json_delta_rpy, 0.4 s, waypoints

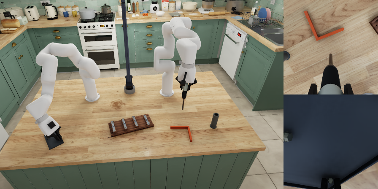R 526 -495 32, 27 44 -86, -85 52 0, 8. L 446 367 327, 0 0 -100, -45 -89 0, 34. Camera 1444 44 1028, -80 4 -60, 7 100 -3

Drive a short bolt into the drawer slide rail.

{"right": {"position": {"x": 0.0, "y": -0.1, "z": 2.0}, "grip": 0.06}, "left": {"position": {"x": -0.1, "y": -0.2, "z": 1.1}, "grip": 0.00}}
